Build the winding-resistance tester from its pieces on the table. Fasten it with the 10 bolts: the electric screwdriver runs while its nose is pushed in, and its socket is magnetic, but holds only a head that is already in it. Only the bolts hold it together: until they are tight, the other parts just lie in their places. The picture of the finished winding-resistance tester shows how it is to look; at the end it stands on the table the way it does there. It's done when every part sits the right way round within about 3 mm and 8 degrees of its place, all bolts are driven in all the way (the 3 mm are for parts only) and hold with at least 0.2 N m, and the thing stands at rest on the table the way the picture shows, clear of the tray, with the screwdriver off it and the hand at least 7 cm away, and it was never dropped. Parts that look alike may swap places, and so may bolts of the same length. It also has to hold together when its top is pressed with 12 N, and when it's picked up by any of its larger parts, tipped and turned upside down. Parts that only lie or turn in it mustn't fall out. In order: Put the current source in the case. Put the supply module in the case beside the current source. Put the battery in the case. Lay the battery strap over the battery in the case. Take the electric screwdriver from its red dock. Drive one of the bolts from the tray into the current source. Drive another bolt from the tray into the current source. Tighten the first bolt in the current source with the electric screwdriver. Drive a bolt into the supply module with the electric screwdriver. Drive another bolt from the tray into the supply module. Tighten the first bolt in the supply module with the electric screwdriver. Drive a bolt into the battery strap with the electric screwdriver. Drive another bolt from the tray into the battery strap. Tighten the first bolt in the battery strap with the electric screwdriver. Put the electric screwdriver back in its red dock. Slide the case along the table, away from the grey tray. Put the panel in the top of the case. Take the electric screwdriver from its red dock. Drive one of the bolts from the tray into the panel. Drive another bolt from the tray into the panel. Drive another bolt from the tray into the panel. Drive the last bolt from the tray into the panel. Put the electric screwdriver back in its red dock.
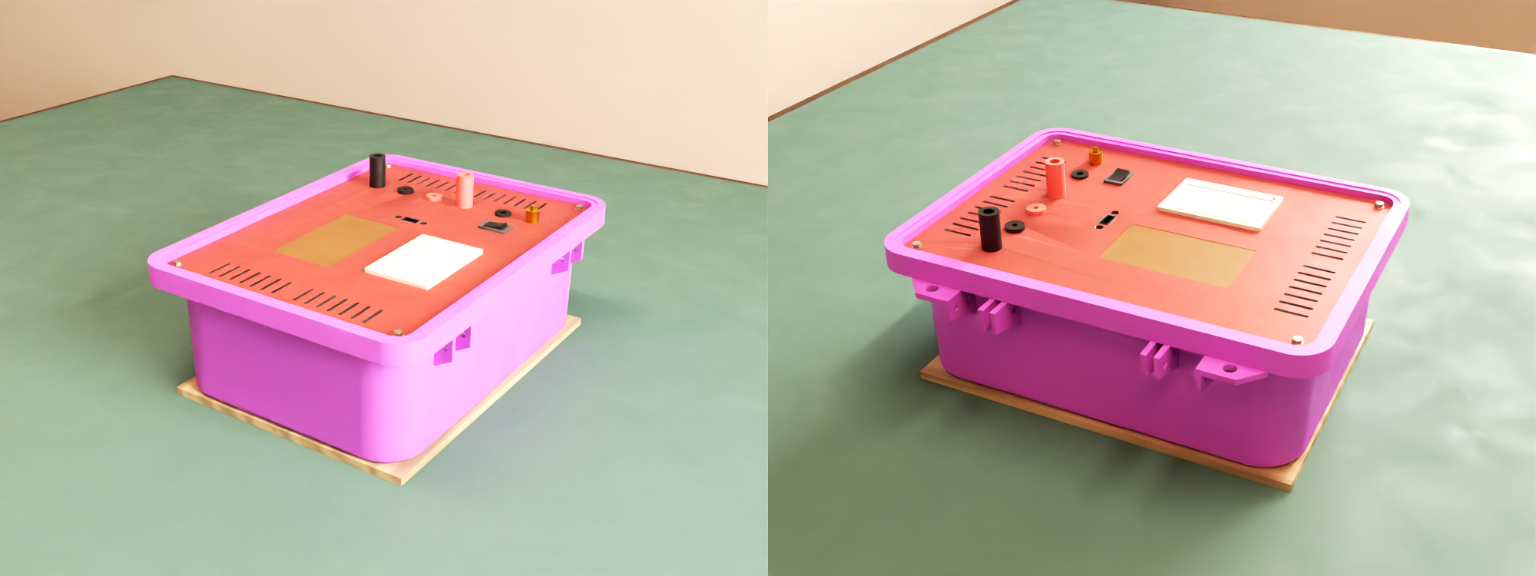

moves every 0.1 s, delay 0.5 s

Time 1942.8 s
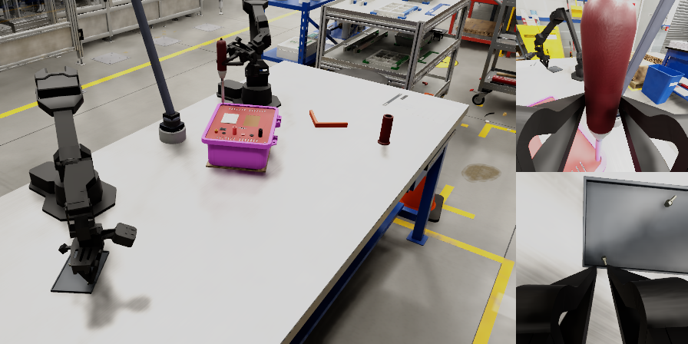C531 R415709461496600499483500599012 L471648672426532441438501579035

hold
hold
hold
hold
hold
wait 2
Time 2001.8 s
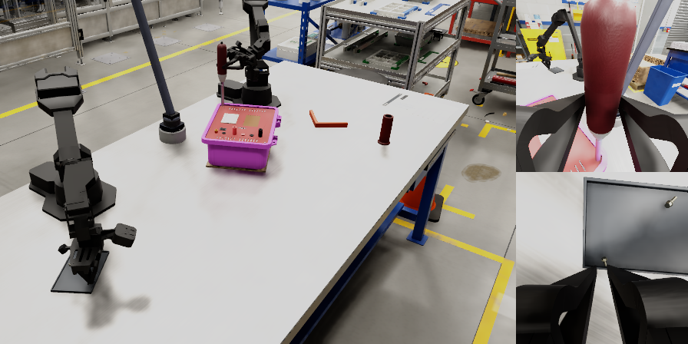C531 R414709461496600499483500599012 L471652672426530440438503578035

hold
hold
hold
L500498501
L500498502
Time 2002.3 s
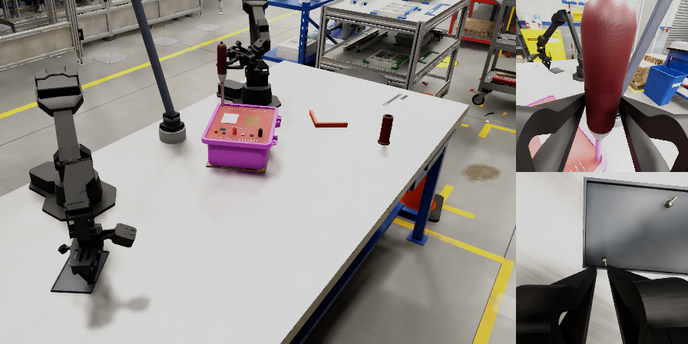C531 R414709461496600499483500599012 L471652672426530440438503578035

L500499502
hold
hold
hold
hold
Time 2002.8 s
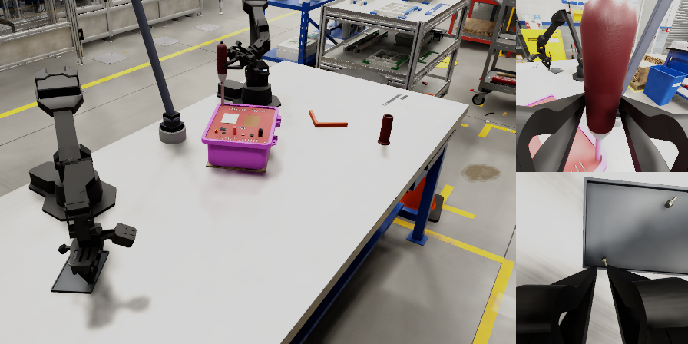C531 R414709461496600499483500599012 L471652672426530440438503578035

hold
hold
hold
L501499500
L501499498
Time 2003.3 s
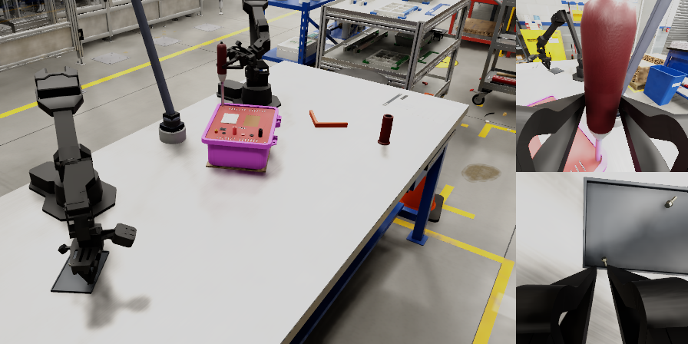C531 R414709461496600499483500599012 L471652673426530440438503578035

L502500497
hold
hold
hold
L501498498
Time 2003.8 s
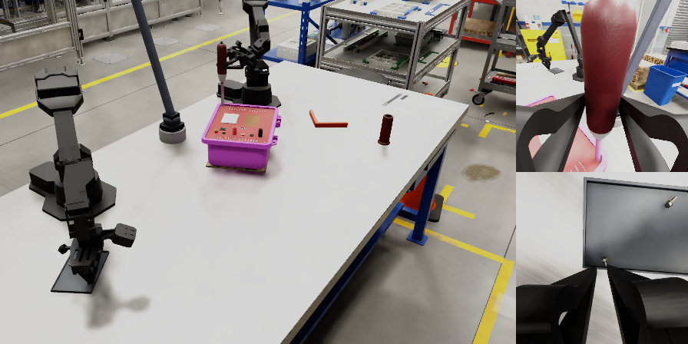C531 R414709461496600499483500599012 L471652673426530440438503578035

hold
hold
hold
hold
hold
